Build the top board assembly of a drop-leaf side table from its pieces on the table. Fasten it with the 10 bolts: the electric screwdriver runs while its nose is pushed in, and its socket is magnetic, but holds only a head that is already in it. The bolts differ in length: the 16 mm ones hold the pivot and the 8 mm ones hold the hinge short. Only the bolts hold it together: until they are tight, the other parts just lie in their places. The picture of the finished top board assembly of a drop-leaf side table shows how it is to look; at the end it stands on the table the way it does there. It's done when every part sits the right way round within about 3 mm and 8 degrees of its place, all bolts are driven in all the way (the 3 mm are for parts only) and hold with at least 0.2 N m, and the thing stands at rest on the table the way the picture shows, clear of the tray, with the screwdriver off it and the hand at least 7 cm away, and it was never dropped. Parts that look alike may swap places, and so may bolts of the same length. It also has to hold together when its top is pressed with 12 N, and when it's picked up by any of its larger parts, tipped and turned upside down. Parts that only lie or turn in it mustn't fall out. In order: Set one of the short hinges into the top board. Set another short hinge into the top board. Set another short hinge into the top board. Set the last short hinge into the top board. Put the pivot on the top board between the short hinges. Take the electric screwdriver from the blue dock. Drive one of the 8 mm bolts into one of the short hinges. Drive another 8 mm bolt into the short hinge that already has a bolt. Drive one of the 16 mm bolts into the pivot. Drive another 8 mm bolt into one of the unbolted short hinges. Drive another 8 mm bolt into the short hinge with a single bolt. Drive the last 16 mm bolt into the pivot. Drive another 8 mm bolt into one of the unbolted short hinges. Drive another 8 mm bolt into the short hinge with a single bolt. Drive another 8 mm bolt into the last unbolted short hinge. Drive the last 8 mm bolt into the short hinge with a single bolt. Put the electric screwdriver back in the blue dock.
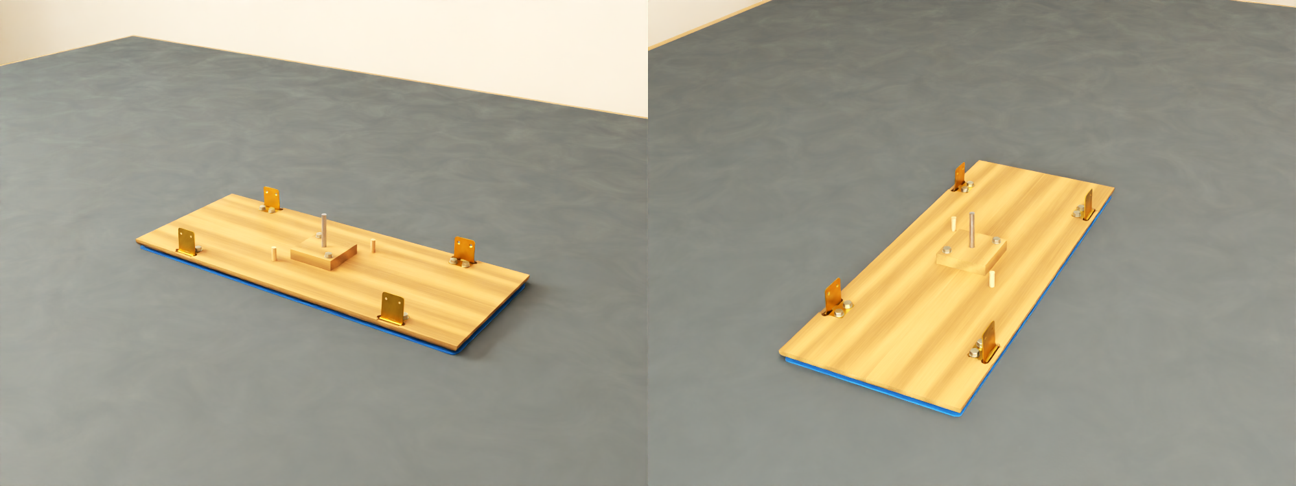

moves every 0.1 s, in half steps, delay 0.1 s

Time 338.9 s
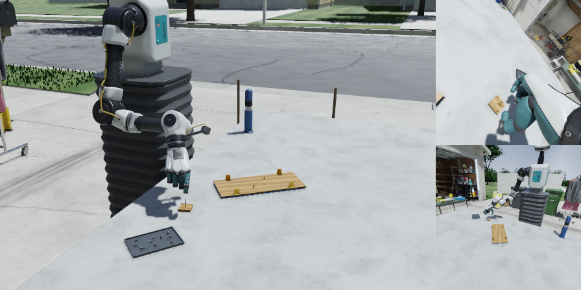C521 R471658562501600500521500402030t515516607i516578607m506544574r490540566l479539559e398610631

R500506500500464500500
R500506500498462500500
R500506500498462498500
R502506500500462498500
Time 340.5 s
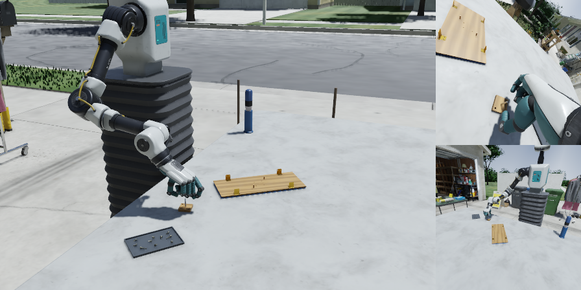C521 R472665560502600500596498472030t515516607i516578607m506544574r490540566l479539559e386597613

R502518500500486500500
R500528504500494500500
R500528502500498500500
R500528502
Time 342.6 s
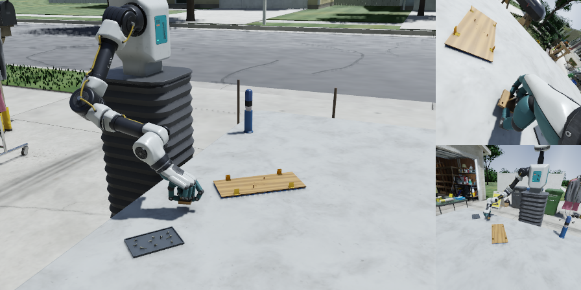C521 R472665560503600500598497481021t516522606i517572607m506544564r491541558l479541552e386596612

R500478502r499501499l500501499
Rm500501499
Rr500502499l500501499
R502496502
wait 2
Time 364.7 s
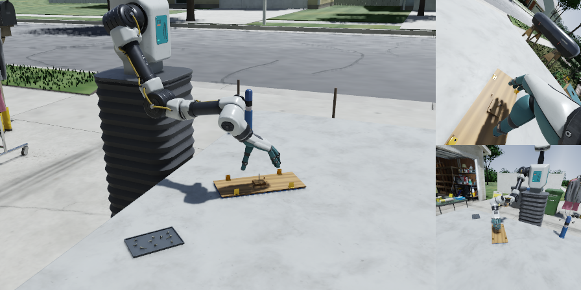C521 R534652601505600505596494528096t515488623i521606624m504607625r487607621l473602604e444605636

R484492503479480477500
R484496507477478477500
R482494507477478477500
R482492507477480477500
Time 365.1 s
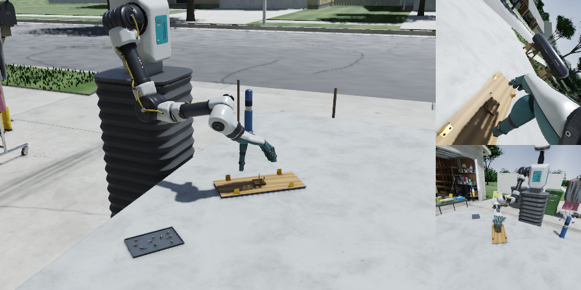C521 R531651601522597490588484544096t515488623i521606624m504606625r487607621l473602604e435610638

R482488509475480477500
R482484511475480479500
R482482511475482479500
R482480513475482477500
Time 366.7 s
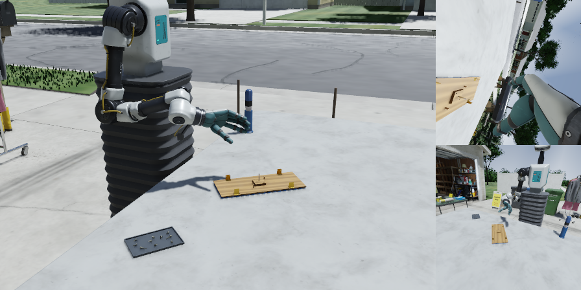C521 R515626613582537456548497588096t515488623i521606624m504606625r487607621l473602604e395614649

R475446531471490477500
R475444531471492479500
R477448527475494481500
R483460523481494485500
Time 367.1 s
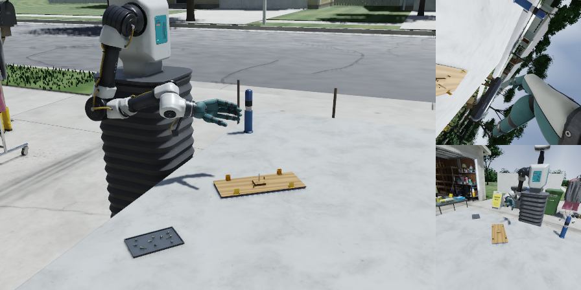C521 R509614619589515456543508590096t515488623i521606624m504606625r487607621l473602604e386612652

R489472516486496490500
R496486508492498494500
hold
hold
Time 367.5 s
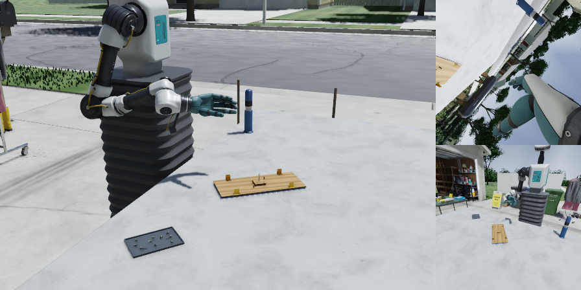C521 R507610621590507457542512590096t515488623i521606624m504606625r487607621l473602604e383611652

hold
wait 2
B499502500
B498506500
B496511500
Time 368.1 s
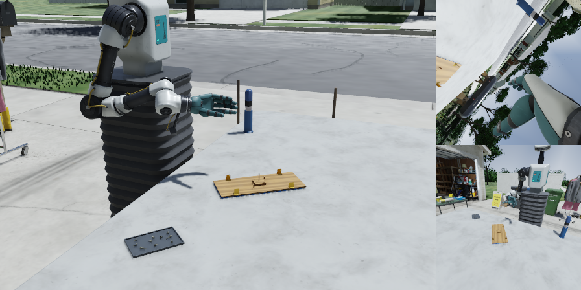C521 R507611621590507457542512590096t515488623i521606624m504606625r487607621l473602604e383611654

B494516500
B492522500
B491527499
B489531499
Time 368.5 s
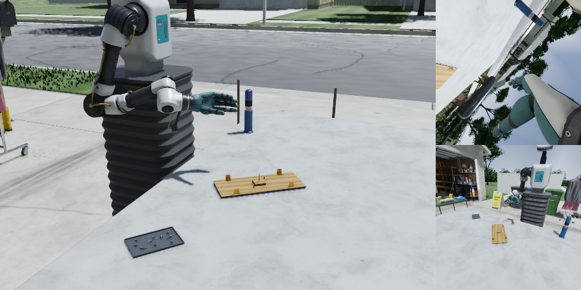C521 R508611631590507457542512590096t515488623i521606624m504606625r487607621l473602604e384611663

B488535499
B486539500
B485543500
B484547499
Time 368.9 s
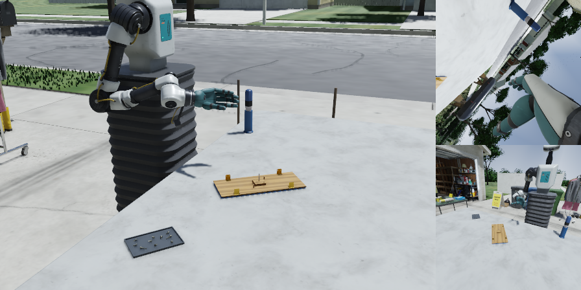C521 R510611648590507457542512590096t515488623i521606624m504606625r487607621l473602604e386611680

B483550499
B481552499
B481554499
B481555499
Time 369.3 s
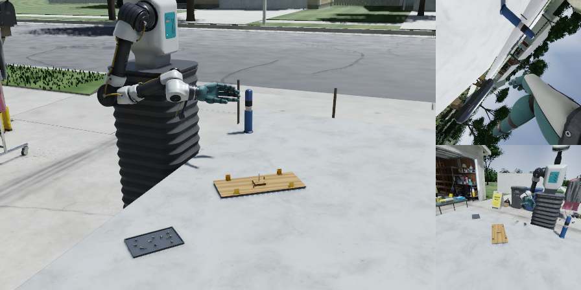C521 R512611671590507457542512590096t515488623i521606624m504606625r487607621l473602604e388611703

B480556499
B480557499
B480558499
B480557499
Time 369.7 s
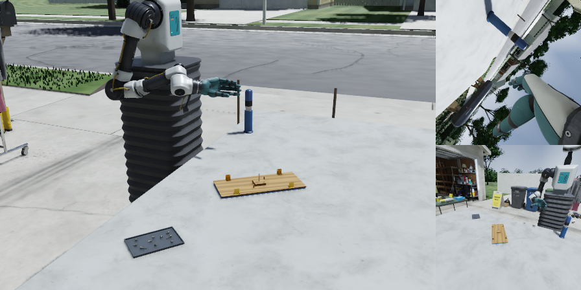C521 R515611696590507456543512590096t515488623i521606624m504606625r487607621l473602604e391611728

B480556499
B480555500
B481553500
B482551499
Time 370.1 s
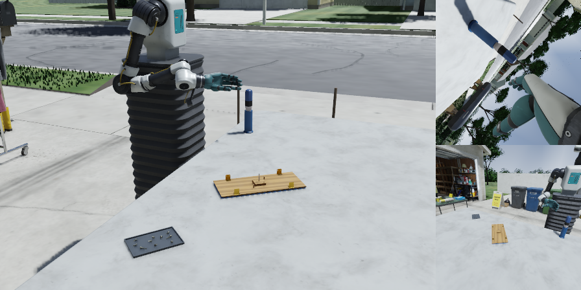C521 R517611720590507456543512590096t515488623i521606624m504606625r487607621l473602604e393611753

B483548499
B484545499
B485542499
B487538499
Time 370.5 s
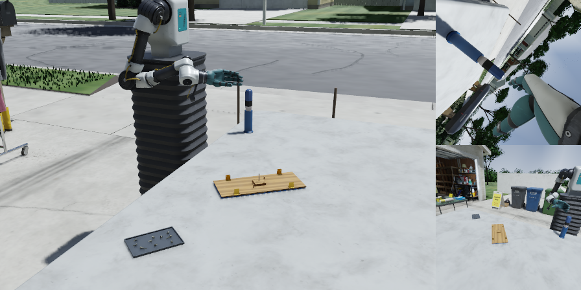C521 R519611741589507456543512589096t515488623i521606624m504606625r487607621l473602604e395611773

B489533500
B490529500
B491525500
B493519500
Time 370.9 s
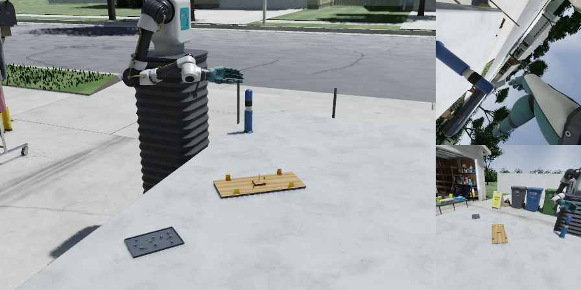C521 R521611754589507456543512589096t515488623i521606624m504606625r487607621l473602604e397611786

B495514500
B497509500
hold
hold
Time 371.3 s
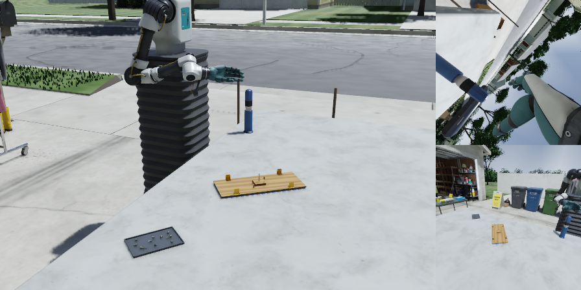C521 R522611759589507456543512589096t515488623i521606624m504606625r487607621l473602604e397611791

hold
hold
hold
hold
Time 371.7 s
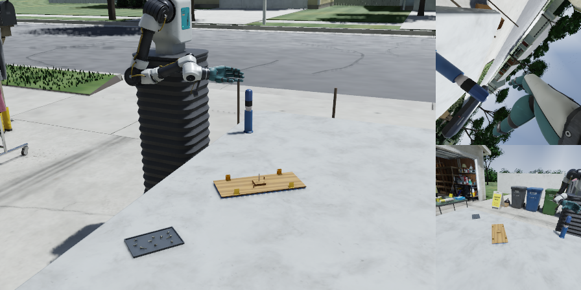C521 R522611758589507456543512589096t515488623i521606624m504606625r487607621l473602604e398611791

hold
hold
hold
hold
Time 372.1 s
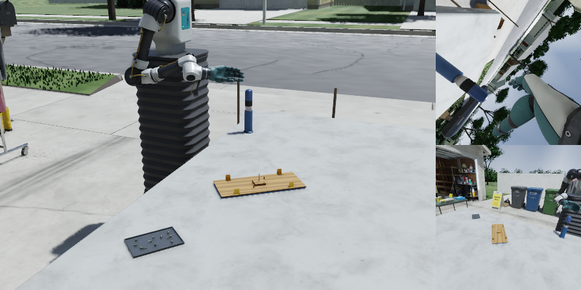C521 R522611758589507456543512589096t515488623i521606624m504606625r487607621l473602604e398611791

hold
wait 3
R502500502
R502510500
R500526500
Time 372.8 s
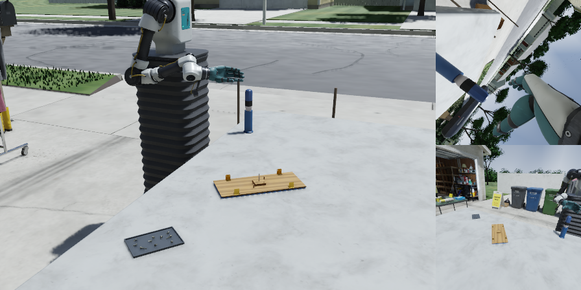C521 R522612758589507456543512589096t515488623i521606624m504606625r487607621l473602604e397611791

R500546498
R498560498500498500500
R498564496
R498560496
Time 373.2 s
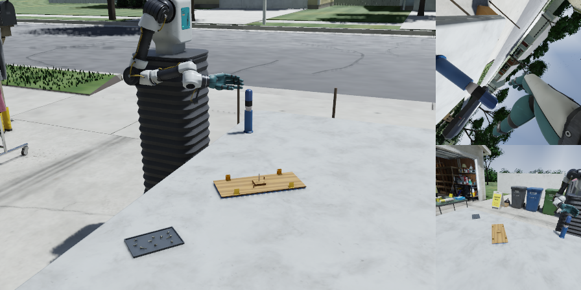C521 R521623757590507456543512590096t515488623i521606624m504606625r487607621l473602604e395610789

R500546500
R500530502
R502514502
hold
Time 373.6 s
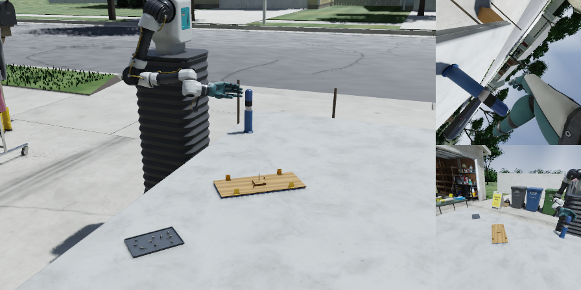C521 R521631757590507456543512590096t515488623i521606624m504606625r487607621l473602604e395610789

R502500500
hold
hold
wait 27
R512500498
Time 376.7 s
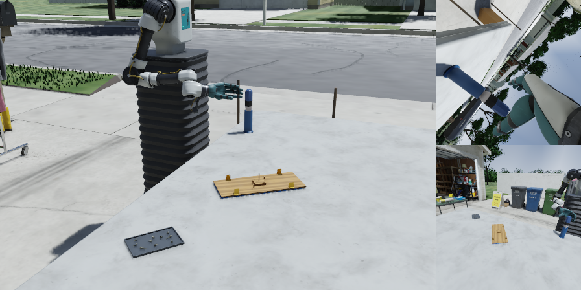C521 R521631757590507456543512590096t515488623i521606624m504606625r487607621l473602604e395610789

R526504493
R543508486
R553514480502500502500
R557514476
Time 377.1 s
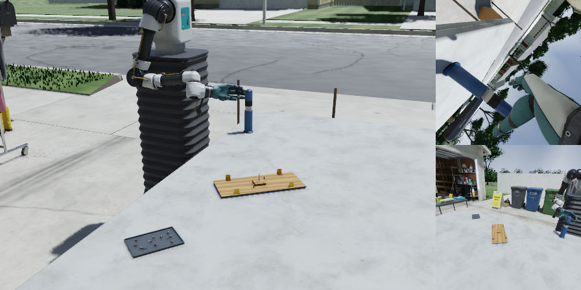C521 R528633754590507457543512590096t515488623i521606624m504606625r487607621l473602604e404613788

R555512476
R549506476
R545504478
R543502482
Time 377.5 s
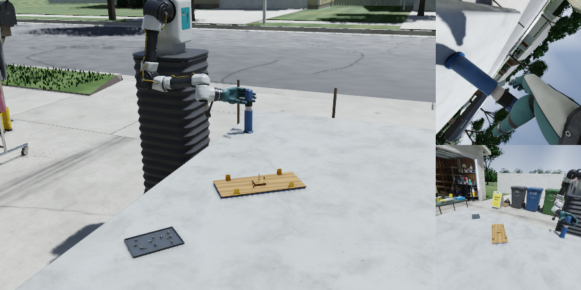C521 R539635749590508457542511590096t515488623i521606624m504606625r487607621l473602604e416614785

R541502483
R534500487
R526500489
R522500491
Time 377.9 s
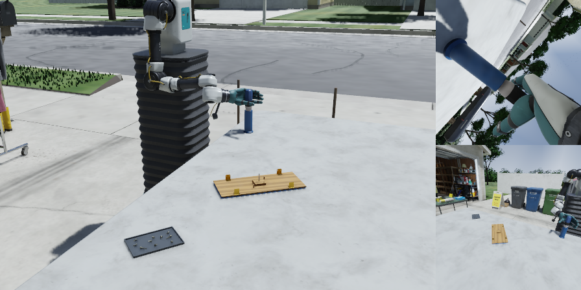C521 R546636746590508457542512590096t515488623i521606624m504606625r487607621l473602604e424615783

R522498491
R516498495
hold
hold
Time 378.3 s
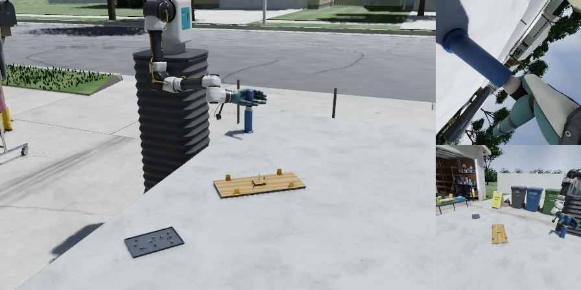C521 R549636744590508457542512590096t515488623i521606624m504606625r487607621l473602604e427614782

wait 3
Rt502504501i500489503m500497500
Rt508521504i500457498m500477498r500485502l499499501
Rt515549498i499436472m501441475r501448491l501474506
Rt513566482i499451442m501441452r502433462l505441490
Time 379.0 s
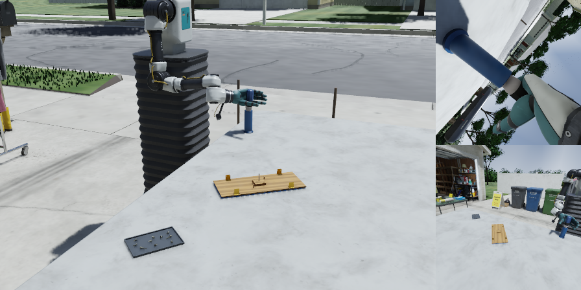C521 R549636744590508457542512590066t520501626i522574626m504590624r487596623l472600605e427615782

Rt509554476i499482448m501464445r503452439l507439459
Rt505526483i500502472r502483450l509469446
Rt504510491i500505486m500499487l501495464
Rt502505495i500506486m500500489r500504486l498503480
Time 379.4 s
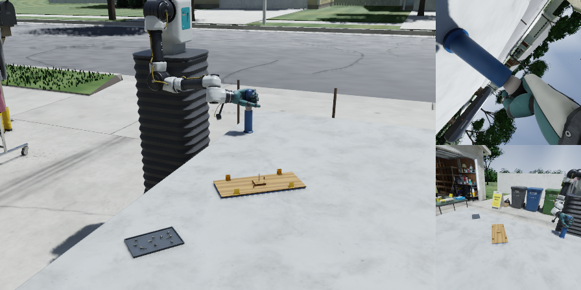C521 R549636744590508457542512590000t533557608i520537575m505538576r491533571l479535572e427614782

Rt500503497i501508487m500502488r499506486l498505480
Rt500501499i501509487m501502487r499508486l498506479
Rt500505497i501510486m501503486r499509486l498508477
R500490502t500505497i501511486m501504485r499510485l498507478
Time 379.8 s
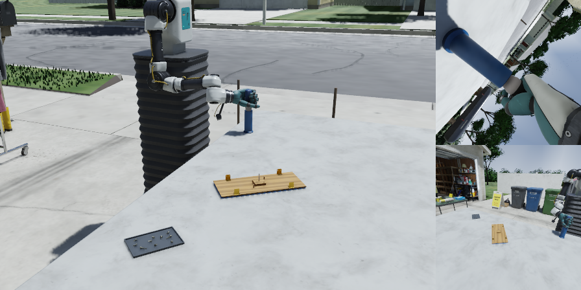C521 R549636744590508457542511590000t535559605i520535573m505537575r490532570l479533571e427614782

R500480502t500506497i501511485m500505485r499511485
R502470502t499503499m500506484r499512484l498507478
R504466502m500506483l499507477
R504464502t499503498r499512484
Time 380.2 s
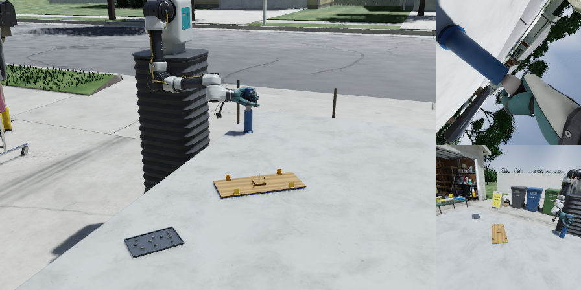C521 R549633744590507457542512590000t535560605i520535572m505536574r491531569l479532570e427615782

R502458504m501506482r499512484l499508478
R500448504r499512483l499509478
R500438504
R500430502t499503499l499509477
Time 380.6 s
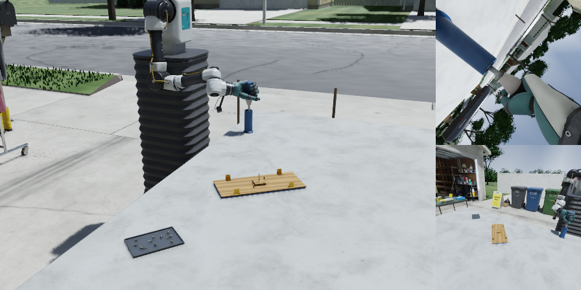C521 R550624744590507457542512590000t535560604i520535572m506536574r491531568l479530568e427615783

R500428502i500512486m500506481
R500428502
R500426502l498509477
R502434502
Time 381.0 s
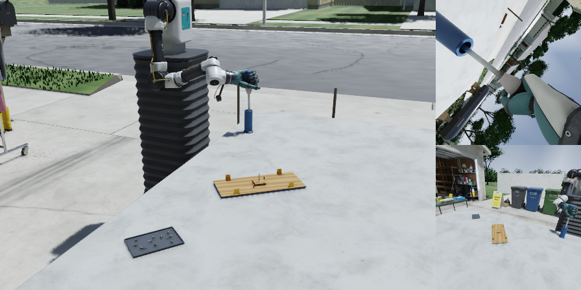C521 R549609744590507457542512590000t535560605i519534572m505536574r491530568l479530568e429614782

R502450502m501506480
R502468502r500512483l499509477
R502482502
Ri501512486m501506479
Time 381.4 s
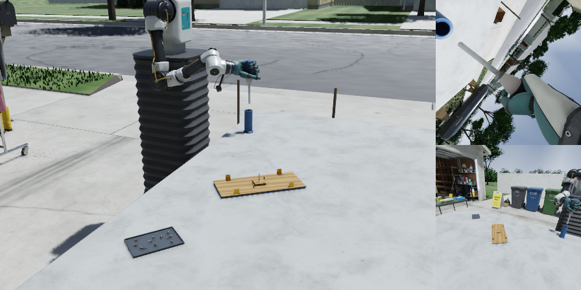C521 R550601744590508457542512590000t535560605i519534572m505536573r491530567l479530567e431614781

hold
hold
Rm500506478
hold
hold
Rr499512484l499510477
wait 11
Rr498512484
Rm501506478l499509477
hold
Ri501513487
hold
Rr499512484
hold
hold
hold
hold
hold
Rr500513484l498509477
hold
hold
hold
hold
hold
Rl499509477
hold
hold
Rr499512484
hold
hold
hold
hold
Rr498512484
hold
B500499500
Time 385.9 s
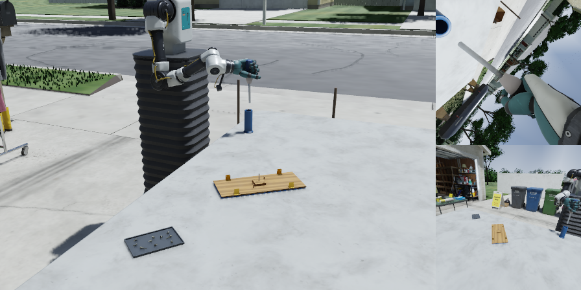C521 R550601744590507457542512590000t535560605i519534572m506535573r491530567l479529567e431614781

B501495500
B503489500
B505483501
Rm500506478r499513484 B507477501
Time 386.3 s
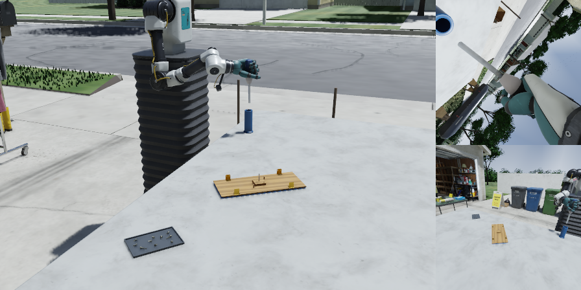C521 R549600741590507457542512590000t535560605i519534572m506535573r491530567l479529567e430614776

B508471501
B509466500
Rl498509478 B510462501
B512457501
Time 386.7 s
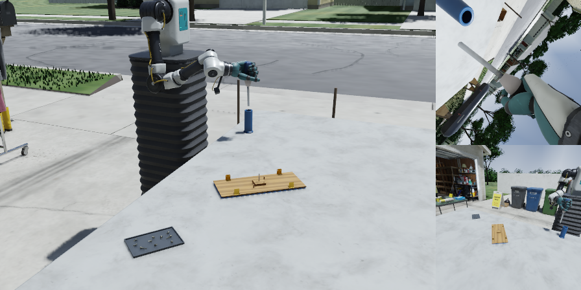C521 R547601726590507457542512590000t535560605i519534572m505535573r491530567l479529567e428614762

B513453501
B514449501
B516445502
Rr500513484 B517442502
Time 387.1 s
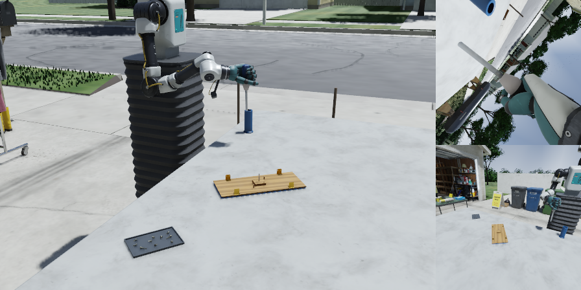C521 R543601705590507457542512590000t535560605i519534572m505535573r491530567l479529567e424614741

B517439501
B517436501
Rl499509477 B518435502
B519433502
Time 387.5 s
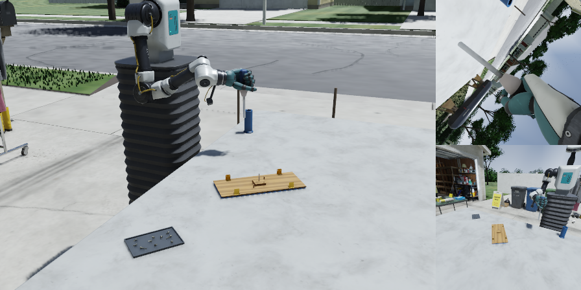C521 R539601678590507458541512590000t535560605i519534572m505535573r492530567l479529567e420614713

B519432502
B519432502
Rr499513484 B519432502
R500496504 B519432501
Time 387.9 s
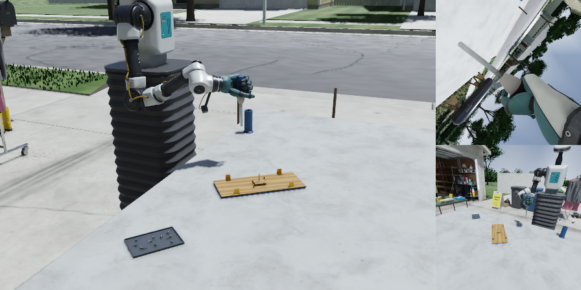C521 R534601649591507458541512591000t535560605i519534572m505535573r491530567l479529567e415614684

Rm501506478 B518433501
B518434502
B518436502
B517439501
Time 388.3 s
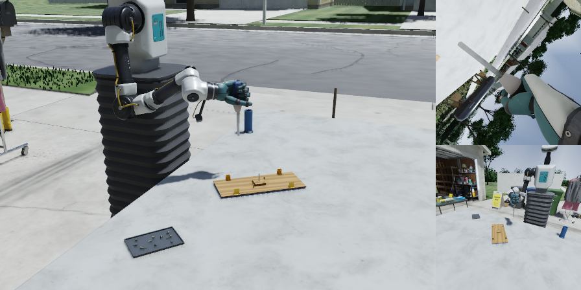C521 R530601621591507459540512591000t535560605i519534572m506535573r491530567l479529567e410614656

Rr498513484 B516441501
B515444502
B514448502
B514452501
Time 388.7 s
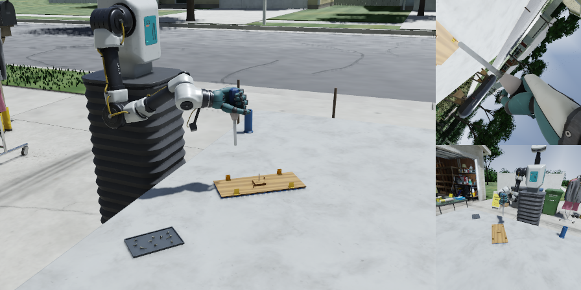C521 R526601597591507459540512591000t535560605i519534572m506535573r491530567l479529567e407614631

B512457501
B511461501
B509466501
B508471500
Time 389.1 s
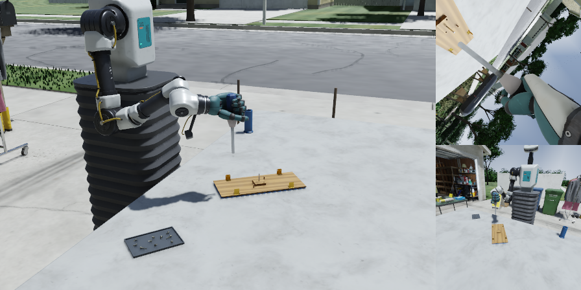C521 R524601580591507459540512591000t535560605i519534572m506535573r491530567l479529567e404614614

B507476500
B505482501
B503488501
B502494500
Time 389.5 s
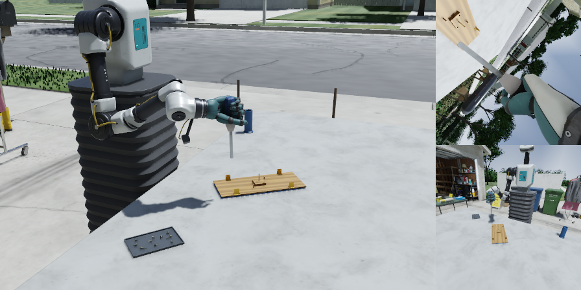C521 R522601572591507460539511591000t535560605i519534572m506535573r491530567l479529567e403614606

Rr499513485
hold
hold
hold
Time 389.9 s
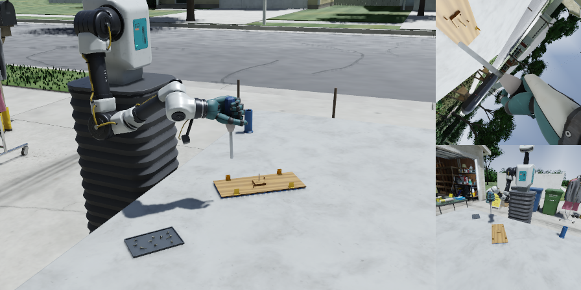C521 R522601572591507460540512591000t535560605i519534572m506535573r491530567l479529567e403614605

hold
hold
hold
hold
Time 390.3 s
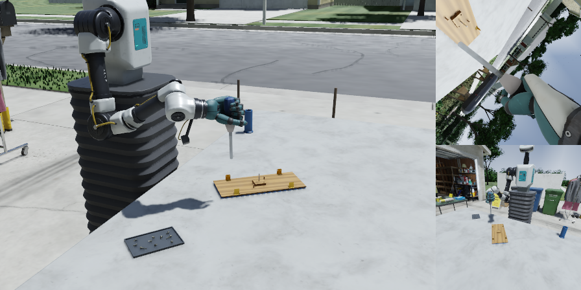C521 R522601571591507459540512591000t535560605i519534572m506535573r491530567l479529567e403614605

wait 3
Rm500506478
hold
hold
R498498502r500513484
R492506494502500506500
